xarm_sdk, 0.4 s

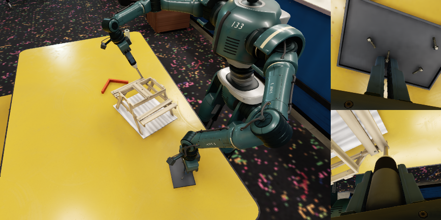R 460 -317 250, -36 0 -93, 8 -100 -3, 36. L 395 278 15, 0 0 -100, -13 -99 0, 7. Base. Camera 667 712 885, -26 -66 -70, -93 37 0
right.set_servo_cartesian([460.1, -317.3, 250.2, -178.2, 21.0, 5.0])
right.set_gripper_position(275)
left.set_servo_cartesian([394.6, 278.4, 15.0, 180.0, -0.2, -7.2])
left.set_gripper_position(50)
base.move(0.0, 0.0, 0.0)

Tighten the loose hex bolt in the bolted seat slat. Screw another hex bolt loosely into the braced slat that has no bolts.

right.set_servo_cartesian([467.4, -318.4, 258.2, -177.9, 22.6, 5.1])
right.set_gripper_position(0)
left.set_servo_cartesian([394.4, 275.2, 15.0, 180.0, -0.2, -7.3])
left.set_gripper_position(166)
base.move(0.0, -0.1, 0.0)
